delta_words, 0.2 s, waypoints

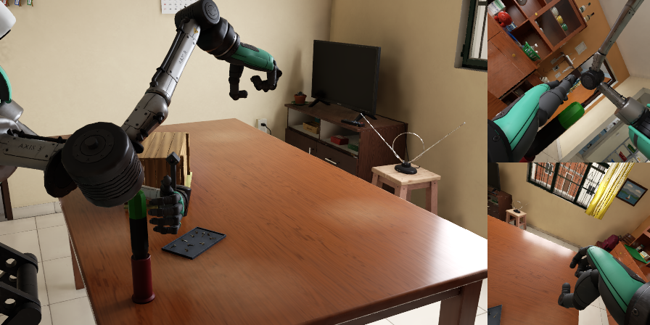R 25 181 1024, 9 94 32, 92 -20 34, 20, tips 17 22 106, 17 71 107, 6 44 74, -10 40 66, -21 39 59. L -207 375 901, -67 -16 -73, -74 22 63, 0, tips 64 -96 80, 23 -80 105, 5 -84 111, -13 -78 105, -32 -68 91. Base. Camera 582, 0 30 95, 100 0 0

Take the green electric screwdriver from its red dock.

R right 0 tipaway 0 close 1t500500500i500500500m500500500r500500500l500500499 L left 26 up 6 near 15 tipaway 2 tipright 1t500500499i500500500m500500500r500500500l500500500 B500500500
